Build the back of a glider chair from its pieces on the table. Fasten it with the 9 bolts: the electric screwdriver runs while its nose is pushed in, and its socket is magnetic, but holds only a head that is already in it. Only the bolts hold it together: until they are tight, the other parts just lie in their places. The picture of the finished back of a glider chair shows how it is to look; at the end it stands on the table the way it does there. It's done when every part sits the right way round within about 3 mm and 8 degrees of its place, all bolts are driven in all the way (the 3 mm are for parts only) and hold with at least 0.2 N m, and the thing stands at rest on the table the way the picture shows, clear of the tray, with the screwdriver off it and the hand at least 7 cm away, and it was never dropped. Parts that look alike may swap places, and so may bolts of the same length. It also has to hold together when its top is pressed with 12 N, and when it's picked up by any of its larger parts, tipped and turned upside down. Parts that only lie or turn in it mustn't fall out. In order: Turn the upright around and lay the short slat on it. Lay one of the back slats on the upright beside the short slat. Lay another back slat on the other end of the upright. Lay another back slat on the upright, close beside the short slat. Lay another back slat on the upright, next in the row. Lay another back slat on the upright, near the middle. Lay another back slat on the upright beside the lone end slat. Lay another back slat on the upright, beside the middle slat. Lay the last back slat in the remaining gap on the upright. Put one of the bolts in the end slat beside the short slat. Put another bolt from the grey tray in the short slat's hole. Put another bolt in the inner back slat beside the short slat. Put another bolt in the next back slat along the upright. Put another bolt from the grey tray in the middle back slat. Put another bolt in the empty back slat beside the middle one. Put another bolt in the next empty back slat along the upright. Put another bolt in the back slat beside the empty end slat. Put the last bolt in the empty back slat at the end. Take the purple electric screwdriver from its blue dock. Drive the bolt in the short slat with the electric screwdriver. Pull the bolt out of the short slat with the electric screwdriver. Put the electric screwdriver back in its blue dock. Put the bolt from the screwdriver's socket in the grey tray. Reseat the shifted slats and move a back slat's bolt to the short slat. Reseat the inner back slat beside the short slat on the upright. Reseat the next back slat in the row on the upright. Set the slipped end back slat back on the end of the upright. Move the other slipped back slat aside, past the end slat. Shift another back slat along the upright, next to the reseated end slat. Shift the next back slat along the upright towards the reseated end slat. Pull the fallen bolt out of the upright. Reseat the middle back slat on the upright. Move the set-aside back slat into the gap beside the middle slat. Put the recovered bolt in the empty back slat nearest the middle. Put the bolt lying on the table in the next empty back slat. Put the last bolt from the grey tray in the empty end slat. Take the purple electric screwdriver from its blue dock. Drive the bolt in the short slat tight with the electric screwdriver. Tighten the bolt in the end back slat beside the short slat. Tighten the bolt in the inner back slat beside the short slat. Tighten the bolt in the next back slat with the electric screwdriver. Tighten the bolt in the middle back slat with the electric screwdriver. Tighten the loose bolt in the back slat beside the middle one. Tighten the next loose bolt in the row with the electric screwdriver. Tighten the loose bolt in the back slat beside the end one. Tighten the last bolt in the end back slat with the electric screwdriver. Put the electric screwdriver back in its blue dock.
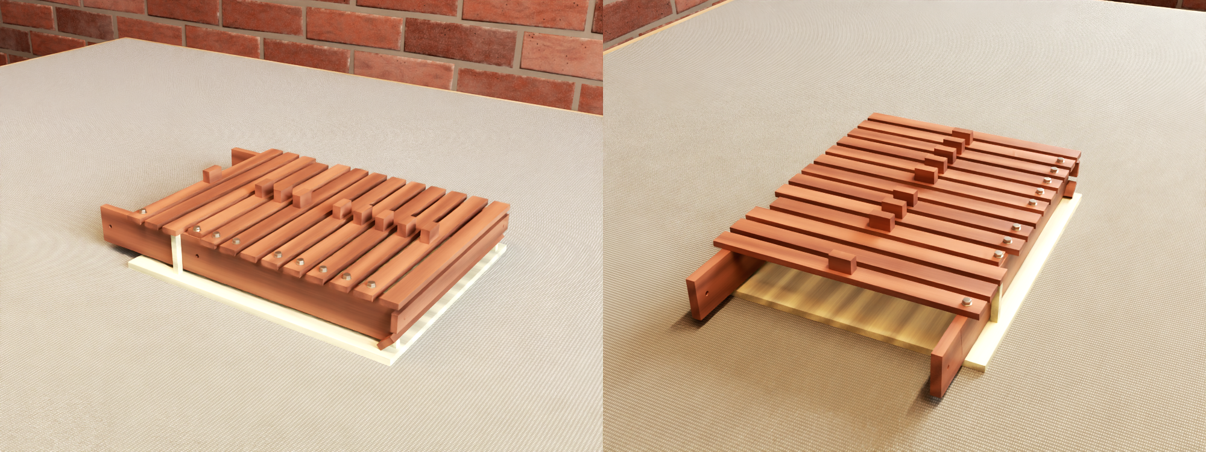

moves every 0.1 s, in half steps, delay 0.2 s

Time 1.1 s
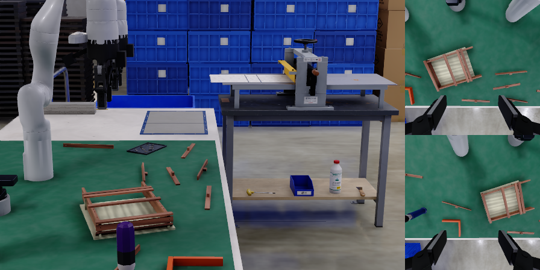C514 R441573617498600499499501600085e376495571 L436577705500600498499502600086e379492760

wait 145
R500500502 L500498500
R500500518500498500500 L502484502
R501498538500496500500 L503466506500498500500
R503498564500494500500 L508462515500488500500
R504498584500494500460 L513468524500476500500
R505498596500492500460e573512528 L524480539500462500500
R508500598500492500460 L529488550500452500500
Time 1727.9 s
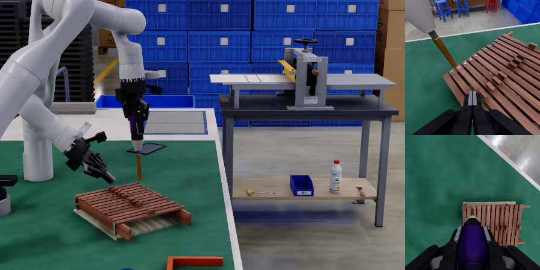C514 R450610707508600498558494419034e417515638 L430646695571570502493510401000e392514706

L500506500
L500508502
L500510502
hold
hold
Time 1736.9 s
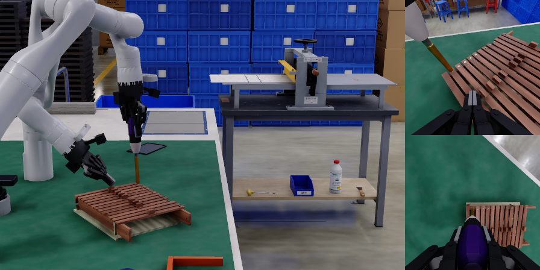C514 R448612710508600498558494419034e417517641 L429647695572570502494510401000e392515704

R502504498
R500504498
R500506500
hold
hold
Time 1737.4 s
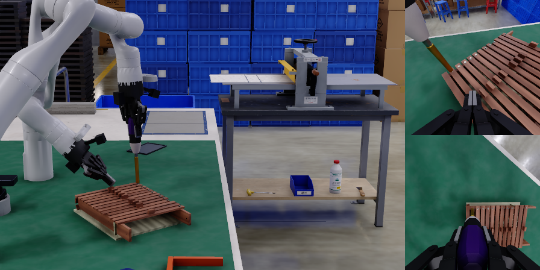C514 R448613710508600498558494419034e417517641 L429647695572570502494510401000e392515704

hold
hold
hold
hold
hold
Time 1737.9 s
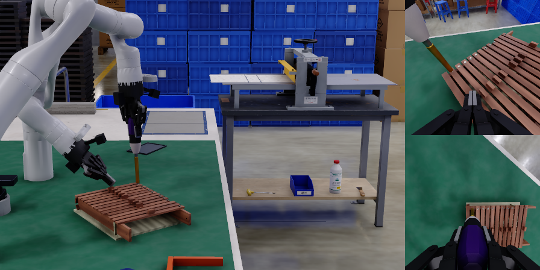C514 R448613710508600498558494419034e417517641 L429647695572570502494510401000e392515704

hold
hold
hold
hold
hold
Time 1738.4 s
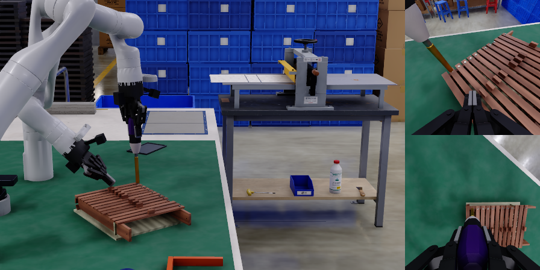C514 R448613710508600498558494419034e417517641 L429647695572570502494510401000e392515704

hold
hold
hold
hold
hold
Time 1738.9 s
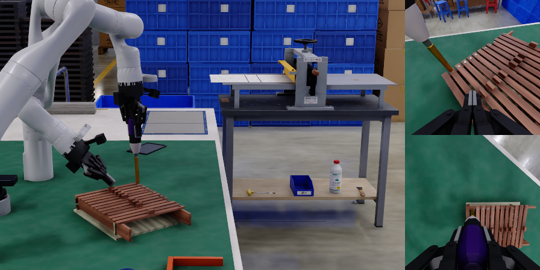C514 R448613710508600498558494419034e417517641 L429647695572570502494510401000e392515704

hold
hold
hold
hold
hold
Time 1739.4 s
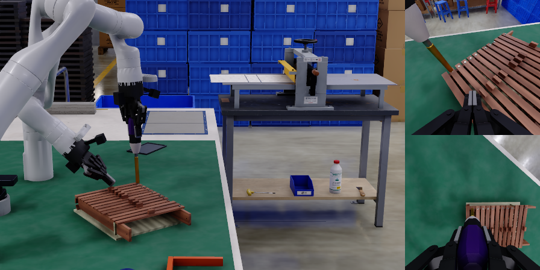C514 R448613710508600498558494419034e417517641 L429647695572570502494510401000e392515704

hold
hold
hold
hold
hold
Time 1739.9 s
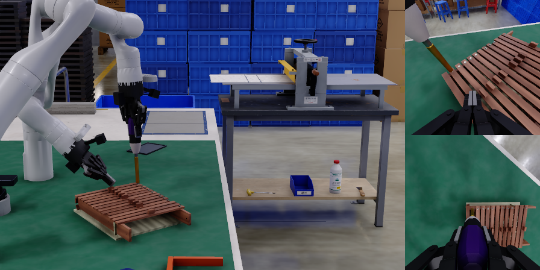C514 R448613710508600498558494419034e417517641 L429647695572570502494510401000e392515704

hold
hold
hold
hold
hold
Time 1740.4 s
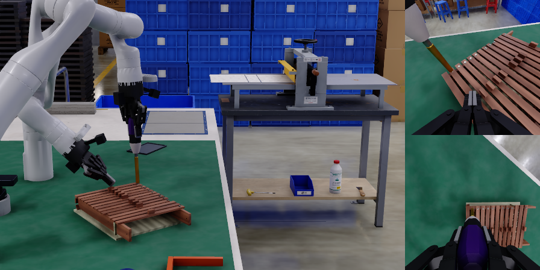C514 R448613710508600498558494419034e417517641 L429647695572570502494510401000e392515704

hold
hold
hold
hold
hold
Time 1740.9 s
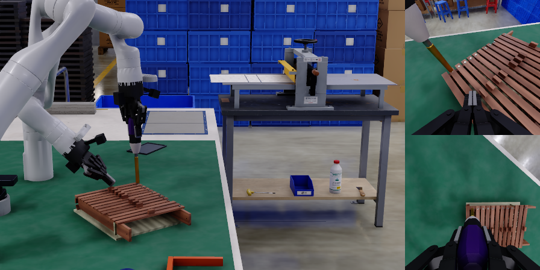C514 R448613710508600498558494419034e417517641 L429647695572570502494510401000e392515704

hold
hold
hold
hold
hold
